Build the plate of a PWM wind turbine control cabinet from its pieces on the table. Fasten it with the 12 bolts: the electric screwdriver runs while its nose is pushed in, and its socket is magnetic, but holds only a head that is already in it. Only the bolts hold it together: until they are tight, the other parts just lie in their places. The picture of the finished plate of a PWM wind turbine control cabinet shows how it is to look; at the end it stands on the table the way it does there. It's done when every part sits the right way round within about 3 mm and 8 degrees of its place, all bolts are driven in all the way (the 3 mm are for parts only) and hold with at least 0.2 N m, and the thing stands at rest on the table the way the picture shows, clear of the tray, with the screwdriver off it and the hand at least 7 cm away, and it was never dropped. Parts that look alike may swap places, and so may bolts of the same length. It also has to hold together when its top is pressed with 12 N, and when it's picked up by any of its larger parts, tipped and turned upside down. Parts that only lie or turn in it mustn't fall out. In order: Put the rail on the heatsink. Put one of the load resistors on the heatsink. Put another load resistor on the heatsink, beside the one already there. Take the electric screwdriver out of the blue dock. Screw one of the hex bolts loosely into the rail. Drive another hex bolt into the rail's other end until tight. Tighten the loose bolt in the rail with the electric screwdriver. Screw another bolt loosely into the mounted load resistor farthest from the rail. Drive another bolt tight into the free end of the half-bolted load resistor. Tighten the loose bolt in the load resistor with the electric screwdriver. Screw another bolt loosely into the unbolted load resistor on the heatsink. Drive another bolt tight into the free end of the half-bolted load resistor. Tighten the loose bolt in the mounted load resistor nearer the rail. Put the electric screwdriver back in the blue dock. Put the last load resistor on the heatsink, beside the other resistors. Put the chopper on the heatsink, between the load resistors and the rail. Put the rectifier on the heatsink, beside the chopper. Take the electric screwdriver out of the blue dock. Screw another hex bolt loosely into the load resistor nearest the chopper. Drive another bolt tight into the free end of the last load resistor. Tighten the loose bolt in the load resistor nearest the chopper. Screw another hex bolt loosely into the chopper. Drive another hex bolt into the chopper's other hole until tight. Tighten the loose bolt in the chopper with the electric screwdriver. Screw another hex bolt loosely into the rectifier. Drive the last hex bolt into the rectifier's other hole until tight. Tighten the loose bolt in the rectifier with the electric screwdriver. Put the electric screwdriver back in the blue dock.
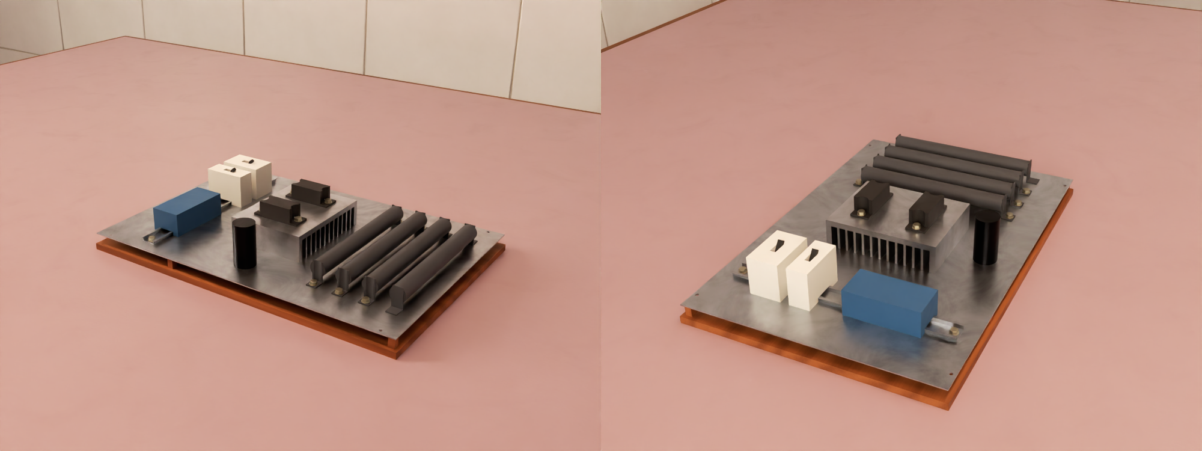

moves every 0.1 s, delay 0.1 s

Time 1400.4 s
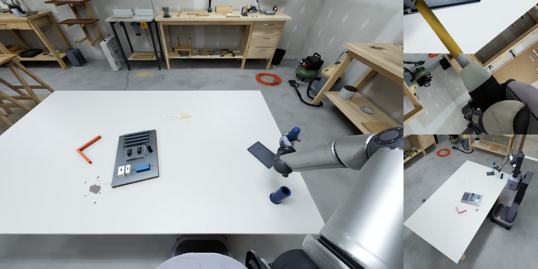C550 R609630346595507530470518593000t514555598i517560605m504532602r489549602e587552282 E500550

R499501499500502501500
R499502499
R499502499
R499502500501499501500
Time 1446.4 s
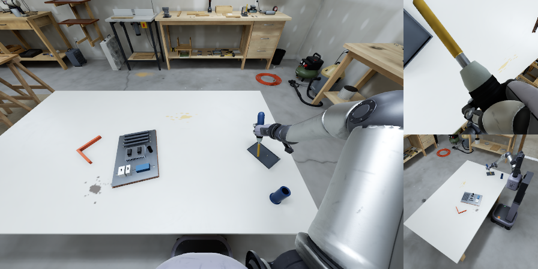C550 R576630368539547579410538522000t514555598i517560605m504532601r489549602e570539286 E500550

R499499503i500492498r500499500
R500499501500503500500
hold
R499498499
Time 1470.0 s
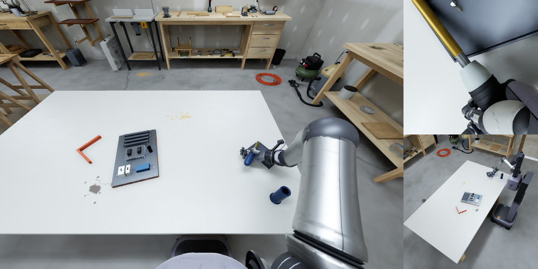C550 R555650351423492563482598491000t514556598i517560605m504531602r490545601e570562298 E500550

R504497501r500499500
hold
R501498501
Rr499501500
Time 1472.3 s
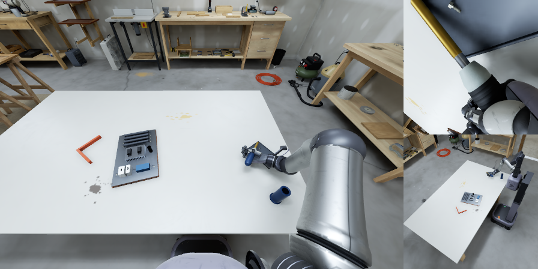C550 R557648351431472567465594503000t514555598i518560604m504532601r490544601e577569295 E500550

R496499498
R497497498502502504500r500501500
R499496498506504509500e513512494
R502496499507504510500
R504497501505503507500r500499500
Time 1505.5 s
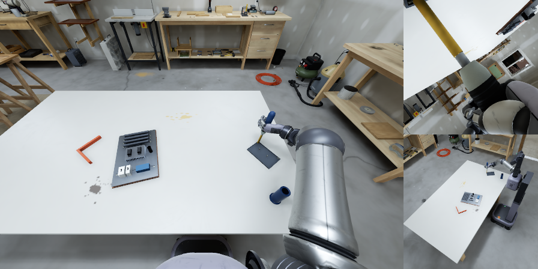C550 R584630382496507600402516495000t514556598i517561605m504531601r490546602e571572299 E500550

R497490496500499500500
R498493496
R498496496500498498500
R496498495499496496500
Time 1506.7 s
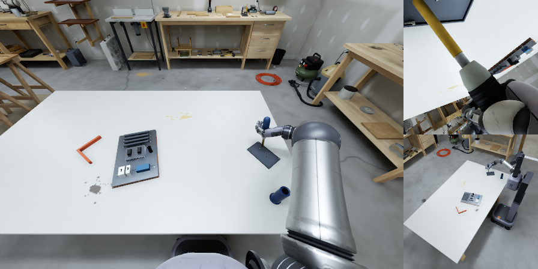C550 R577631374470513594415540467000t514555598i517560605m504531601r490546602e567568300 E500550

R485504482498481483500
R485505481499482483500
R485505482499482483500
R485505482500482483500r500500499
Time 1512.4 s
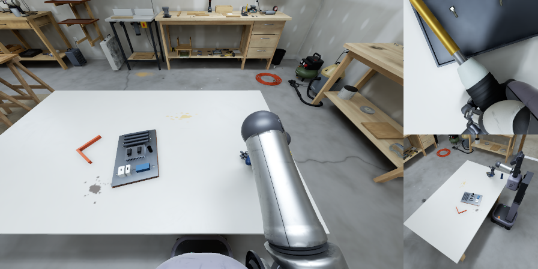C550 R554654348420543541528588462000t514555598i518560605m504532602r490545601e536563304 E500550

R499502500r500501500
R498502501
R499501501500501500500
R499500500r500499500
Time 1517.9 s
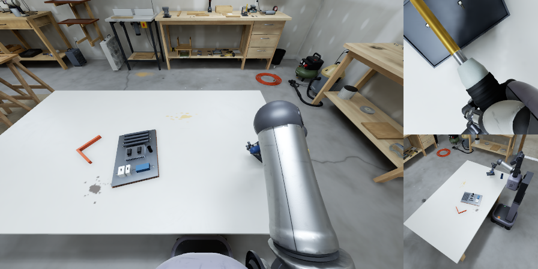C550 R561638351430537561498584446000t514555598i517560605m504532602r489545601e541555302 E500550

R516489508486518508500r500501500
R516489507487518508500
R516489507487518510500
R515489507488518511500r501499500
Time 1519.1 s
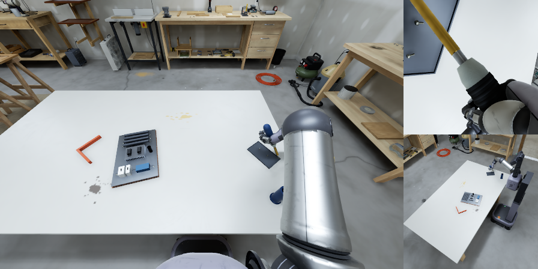C550 R577631359457546578437547438000t514555598i517560605m504532602r490545601e558560301 E500550

R506494503495508506500
hold
R501497500
Rr500501500
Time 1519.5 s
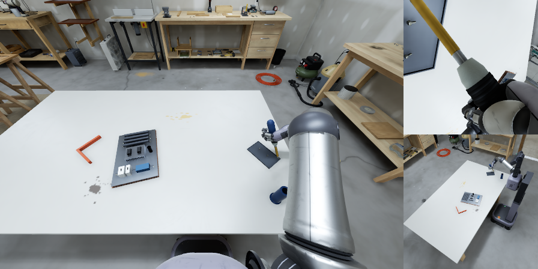C550 R580629361462547580427538443000t514555598i517560605m504532602r490544601e562561300 E500550

R500498499
hold
Rr500499500
hold
R499498499
Rr500501500
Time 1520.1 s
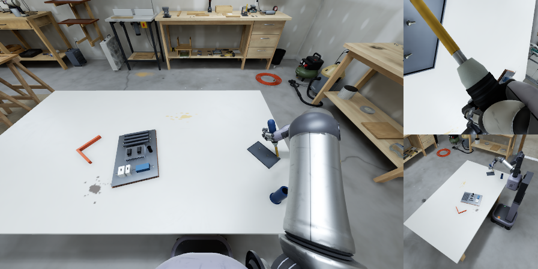C550 R580629361462547580427537443000t514555598i517560605m504532602r490544601e562561300 E500550

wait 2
Rr500499500
Rr500498499
hold
Rr499500500
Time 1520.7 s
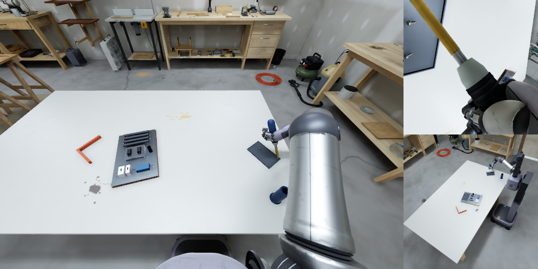C550 R580629361462547580427537443000t514555598i517560605m504532602r490543600e562561300 E500550

hold
Rr500501500
Rr500501500
B500501500
Rr500499500 B499506500
B498514500
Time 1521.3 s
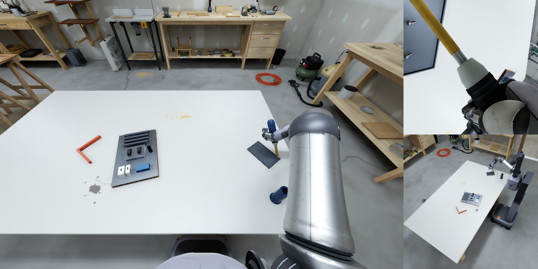C550 R580629361462547580427537443000t514555598i517560605m504532602r490545601e562561300 E500550

B498522500
B497530500
Rr500501500 B496538501
B495545501
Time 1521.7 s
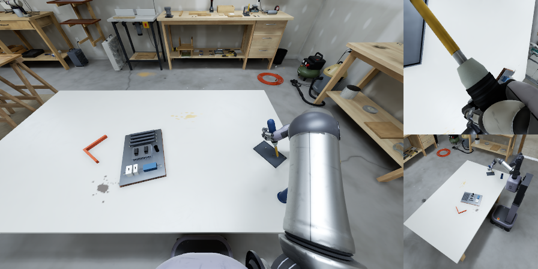C550 R580629361462547580427537443000t514555598i517560605m504532602r490543600e563561300 E500550

B495550501
Rr500499500 B494556500
B493561500
B493564501
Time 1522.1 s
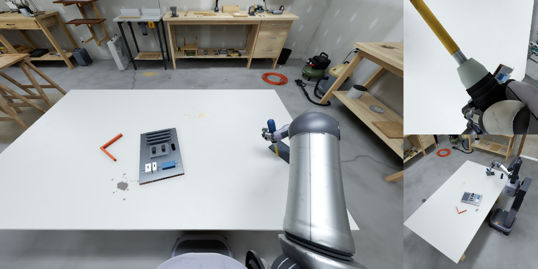C550 R580629361462547580427537443000t514555598i517560605m504532602r490544601e565561301 E500550

Rr500501500 B493567501
B493569501
B492570501
Rr500499500 B492570501
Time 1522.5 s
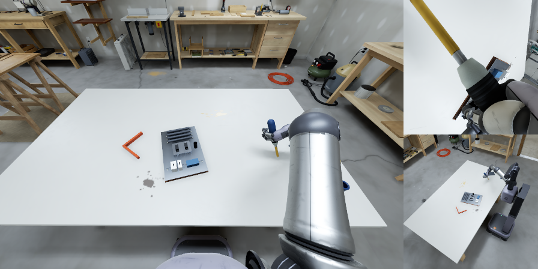C550 R580629361462547580427537443000t514555598i517560605m504532602r490544601e566561301 E500550

B492570500
B493568500
B493564501
Rr500501500 B494560501
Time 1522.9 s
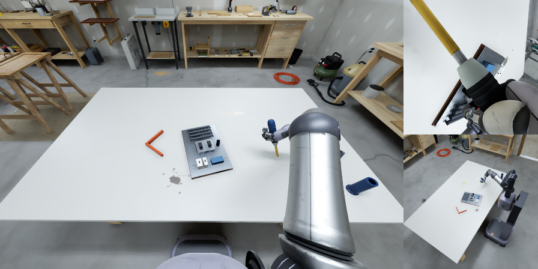C550 R580629361462547580427537443000t514555598i517560605m504532602r490543601e566561301 E500550

B494556501
B495550500
B495544500
Rr500499500 B496537501
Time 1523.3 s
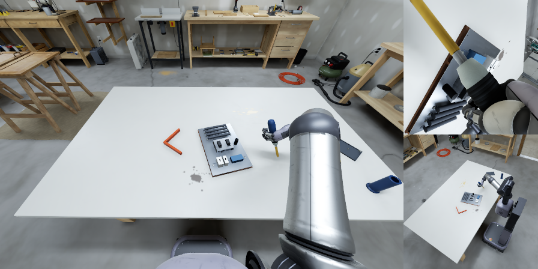C550 R581629361462547580427537443000t514555598i517560605m504532602r490544601e565561301 E500550

B497530501
B498522500
B498514500
Rr500501500 B499506500
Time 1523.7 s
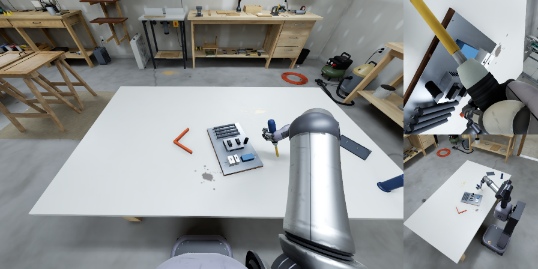C550 R581629361462547580427537443000t514555598i517560605m504532602r490544601e564561300 E500550

Rt500509495
hold
Rt501510494i500493498r500499500
hold
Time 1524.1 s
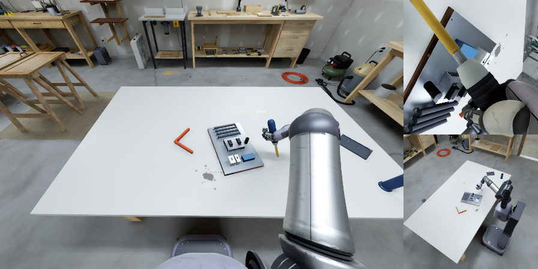C550 R580629361462547580426537443000t514555599i517560605m504532602r490545601e562561300 E500550

hold
Ri500493499r500501500
hold
hold
Rr500499500
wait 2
Rr500501500
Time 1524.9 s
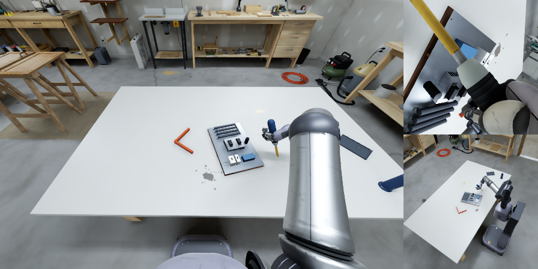C550 R580629361462547580427537443000t514556598i518560605m504532602r490544601e562561300 E500550

hold
hold
Rr500499500e508495496
Re517490491
Re524486486
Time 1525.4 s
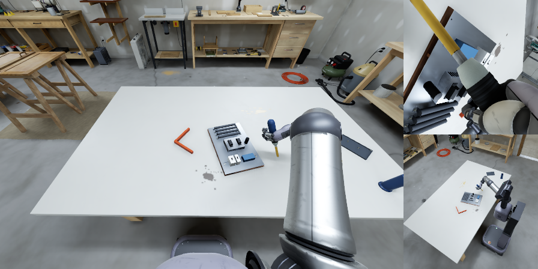C550 R580629361462547580427537443000t514556598i518560605m504532602r490544601e563561300 E500550

Re528487484
Rr500501500e529489483
Re530492482
Re526495484
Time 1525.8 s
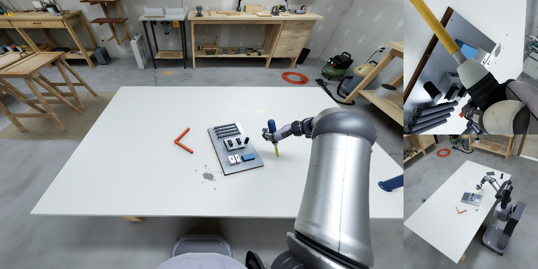C550 R580629361462547580426537443000t514556598i518560605m504532602r490544601e570557295 E500550

Rr500499500
hold
hold
Rr500501500
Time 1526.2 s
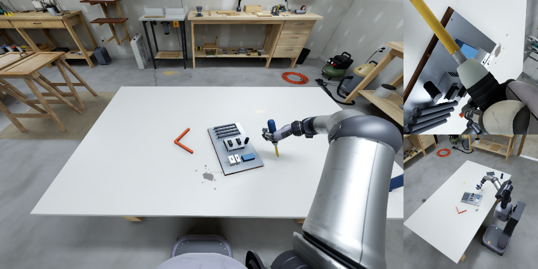C550 R580629361462547580427537443000t514556598i518560605m504532602r490544601e577556291 E500550

Rt501509495
hold
Rt501510494r500499500
hold
R498498498
R493496497500501500500
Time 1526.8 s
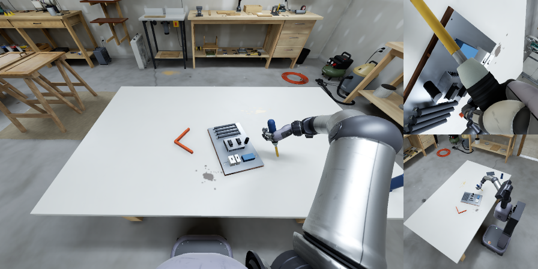C550 R580629361462547580427537443000t514555598i518560605m504532602r490544601e577556291 E500550

R485494494500502501500r500501500
R473491490501503502500
R459487485502504503500
R448484481502505504500r500499499
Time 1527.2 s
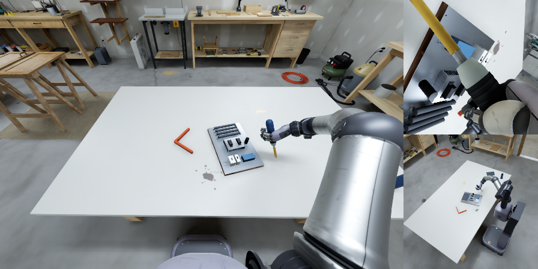C550 R577628360463546581425537445000t514555598i518560605m504532602r490544601e576552290 E500550

R441482478502506505500r500499500
R439481477502506505500e492463478
R440482476503506505500
R445483478502506505500
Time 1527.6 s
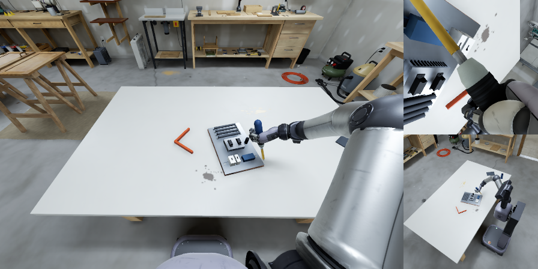C550 R560624355466542584420535451000t514555598i518560605m504532602r490544601e572539285 E500550

R454486481502505504500r500501500
R465489487501503503500
R477493492
R488496495500501501500r500499500
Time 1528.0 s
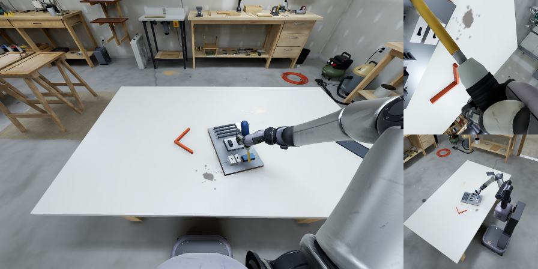C550 R545619349470537588415532457000t514555598i518560605m504532602r490545601e571532279 E500550

R494497497
hold
Rr500501500
hold
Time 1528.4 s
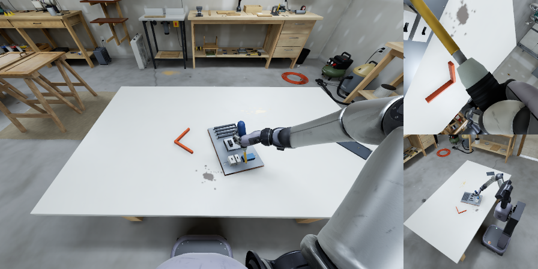C550 R542618348470537588415531458000t514555598i518560605m504532602r490544601e571531278 E500550

hold
Rr500499500
hold
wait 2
Rr500501500
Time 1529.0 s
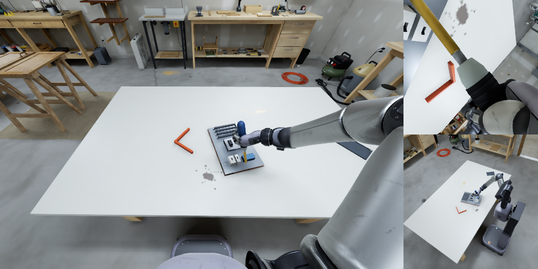C550 R542618348470537588415531458000t514555598i518560605m504532602r490544601e571531278 E500550

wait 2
R499499500
R499498501500500501500r500499500
R498497505502500502500
R497495514505500506500
R496493523508500509500
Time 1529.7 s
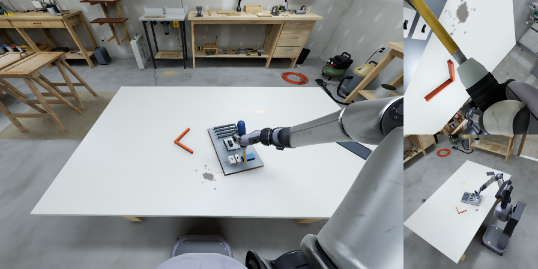C550 R541618349470535589414530458000t514555598i518560605m504532602r490544601e572532279 E500550

R495491531510500512500r500501500
R495490535511500514500
R494491536512500515500
R494494533512500514500
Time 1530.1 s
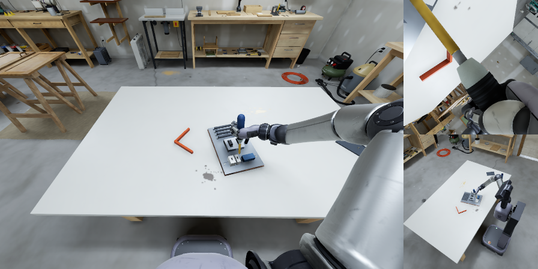C550 R540615359466521591411523461000t514555598i518560605m504532602r490545601e575538282 E500550

R496501526509500511500r500499500
R497506518506500507500
R499508509
R499505504
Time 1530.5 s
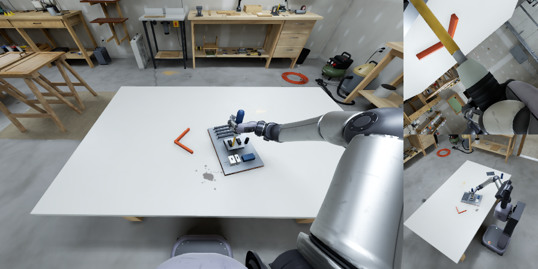C550 R539615368464508593409516463000t514555598i518560605m504532602r490544601e577548287 E500550

Rr500501500
R499500499
hold
Ri499493498r500499500
hold
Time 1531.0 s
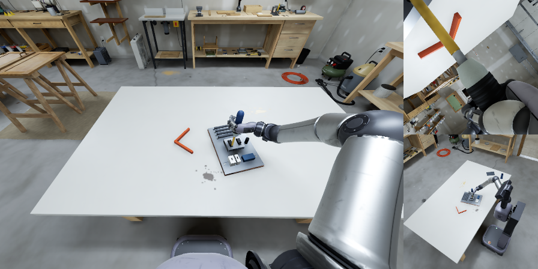C550 R539617369464507593408516463000t514555598i518560604m504532602r489545601e577550289 E500550

hold
Ri499493499
Rr500501500
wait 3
Rr500499500
hold
hold
Rr500501500
hold
hold
Rr500499500
hold
hold
Rr500501500
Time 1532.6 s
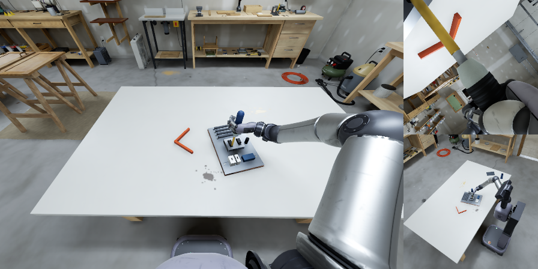C550 R539617368464507593408516463000t514555598i517560605m504532602r489544601e577550289 E500550

hold
Rt501509495
Rt501510494m500497498r500499500
Rr501498499
hold
Rm500498499r501500500
Rr500498499
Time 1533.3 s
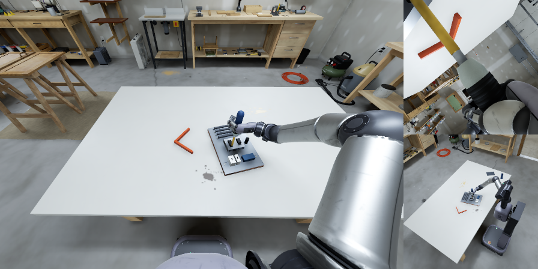C550 R539617368464507593408516463000t514555598i517560605m504531601r490544600e577550289 E500550

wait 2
R499499499r500500501
R498500500r500501501
Rr500502501
R498499501r500503501
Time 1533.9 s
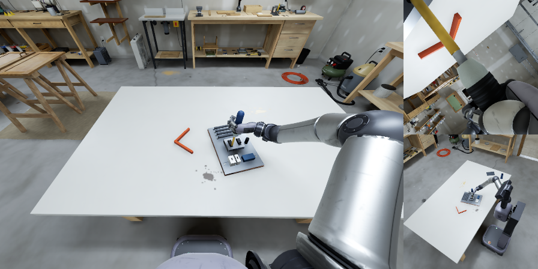C550 R539617369464507593408516463000t514555598i517560605m504532601r490543601e577551289 E500550

Rr500501500
Rr500499499
Rr500499499
Rr500499500
hold
